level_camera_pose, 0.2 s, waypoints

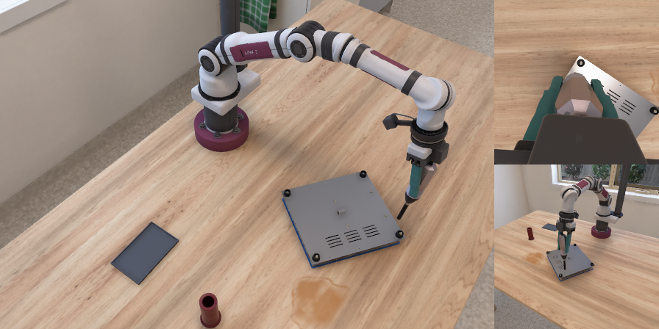R 394 773 572, 15 98 -16, -71 0 -70, 33. Camera 986, 1 77 63, 100 -1 0
R598693393515598484429500430033

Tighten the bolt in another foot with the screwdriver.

R599693388516597482426500433000
